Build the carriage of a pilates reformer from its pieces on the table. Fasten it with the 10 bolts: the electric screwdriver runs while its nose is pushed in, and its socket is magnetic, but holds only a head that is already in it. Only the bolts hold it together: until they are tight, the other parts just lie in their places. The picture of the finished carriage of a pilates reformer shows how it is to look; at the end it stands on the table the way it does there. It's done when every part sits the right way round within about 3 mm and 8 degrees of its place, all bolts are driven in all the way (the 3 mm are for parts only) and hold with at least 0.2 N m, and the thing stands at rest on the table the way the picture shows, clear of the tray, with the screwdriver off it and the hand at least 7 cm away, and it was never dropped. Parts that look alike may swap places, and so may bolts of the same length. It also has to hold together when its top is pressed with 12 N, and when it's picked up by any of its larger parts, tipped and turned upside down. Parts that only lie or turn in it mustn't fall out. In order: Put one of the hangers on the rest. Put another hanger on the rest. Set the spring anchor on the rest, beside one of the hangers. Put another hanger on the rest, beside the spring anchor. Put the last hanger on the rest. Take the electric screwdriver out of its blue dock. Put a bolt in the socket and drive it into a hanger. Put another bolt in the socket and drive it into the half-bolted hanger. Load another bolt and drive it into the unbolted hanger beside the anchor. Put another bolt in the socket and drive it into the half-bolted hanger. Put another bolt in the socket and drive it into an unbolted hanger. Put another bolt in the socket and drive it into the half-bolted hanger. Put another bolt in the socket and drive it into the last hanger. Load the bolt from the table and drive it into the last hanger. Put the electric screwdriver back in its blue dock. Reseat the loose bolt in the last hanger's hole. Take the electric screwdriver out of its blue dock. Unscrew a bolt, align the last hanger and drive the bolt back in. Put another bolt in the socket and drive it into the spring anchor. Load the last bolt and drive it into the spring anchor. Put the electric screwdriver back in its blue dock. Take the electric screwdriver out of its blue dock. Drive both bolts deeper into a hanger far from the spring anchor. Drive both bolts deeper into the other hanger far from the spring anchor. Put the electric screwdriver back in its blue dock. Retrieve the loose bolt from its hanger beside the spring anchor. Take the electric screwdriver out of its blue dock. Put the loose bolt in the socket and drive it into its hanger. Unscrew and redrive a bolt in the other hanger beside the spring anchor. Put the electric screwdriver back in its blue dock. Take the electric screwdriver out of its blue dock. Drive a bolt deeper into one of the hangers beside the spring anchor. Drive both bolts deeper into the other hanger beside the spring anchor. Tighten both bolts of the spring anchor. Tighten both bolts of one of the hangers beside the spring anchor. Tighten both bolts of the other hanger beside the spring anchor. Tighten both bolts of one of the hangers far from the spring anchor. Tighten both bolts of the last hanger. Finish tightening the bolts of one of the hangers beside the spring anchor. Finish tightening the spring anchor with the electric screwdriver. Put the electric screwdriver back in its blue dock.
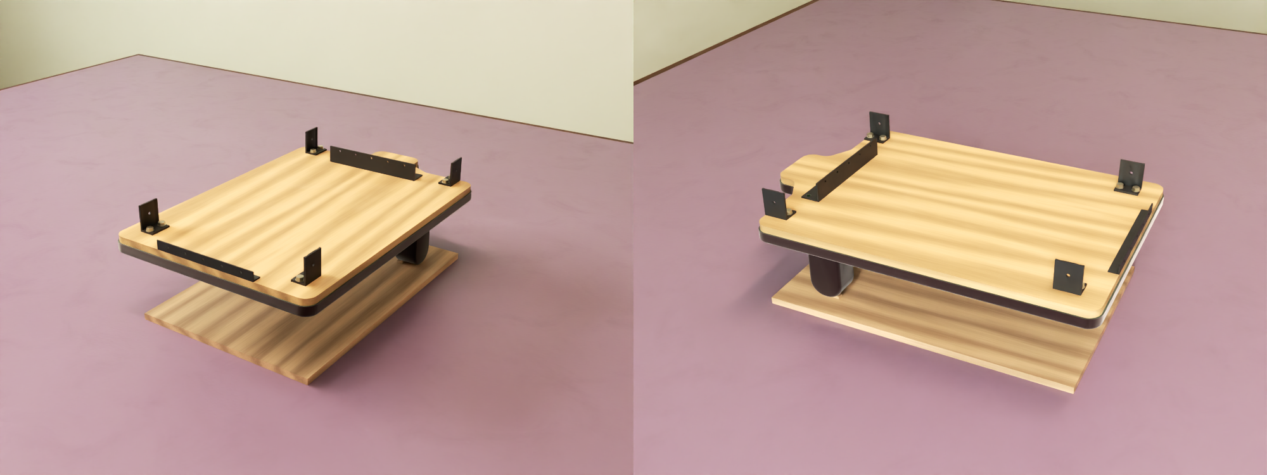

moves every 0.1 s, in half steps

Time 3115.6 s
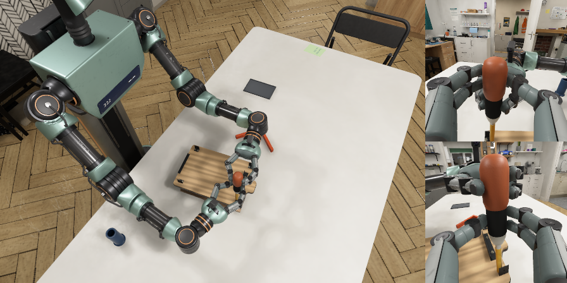C556 R510721352566502575575498434023t500481645i512520646m488520646e407714354 L511709353464503407407501536027t500520645i512477646m488476646e468712455

hold
hold
hold
hold
hold
hold
Lt500470485
hold
hold
hold
hold
Ri500473488
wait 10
Rt500531484
hold
hold
hold
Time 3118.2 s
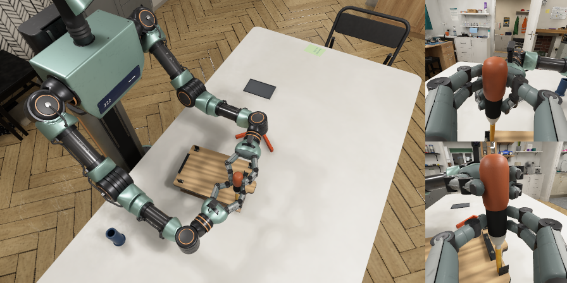C556 R510721352566502575575498434023t500481645i512520646m488520646e407714354 L511709353464503407407501536027t500520645i512477646m488476646e468712455

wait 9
Lt500472487i500526490m500525491
Lt500487495i500512496m500512497
Lt500501500i500500501m500500501
Lt500502500i500498500m500498500
Lt500502500i500497500m500497500
R498498501 Lt500503499i500496499m500496499
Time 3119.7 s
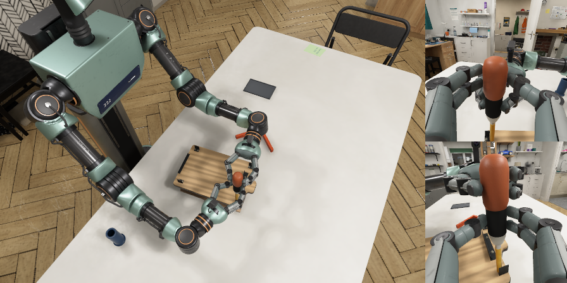C556 R510721352566502575575498434023t500481645i512520646m488520646e407714354 L511709353464503407407501536032t500523645i512474646m488474646e468712455

Lt500509500i500493500m500493500
Li500495500m500495500
Li500498500m500498500
hold
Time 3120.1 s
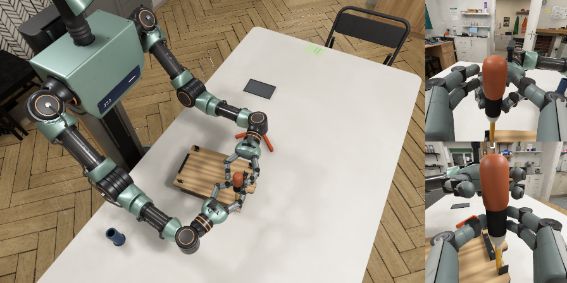C556 R510721352566502575575498434023t500481645i512520646m488520646e407714354 L511709353464503407407501536046t500532645i512469646m488469646e468712455

hold
L500498503498500501500
L499496506494500502500
L500496507492500503500
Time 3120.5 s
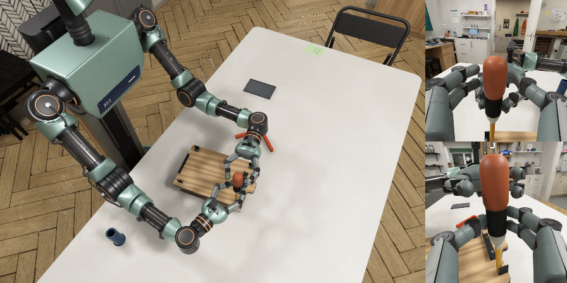C556 R510721352566502575575498434023t500481645i512520646m488520646e407714354 L511709354464500407407501536046t500532645i512469646m488469646e468712455

L500498507492500503500
hold
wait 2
Lt500496500i500504500m500504500
hold
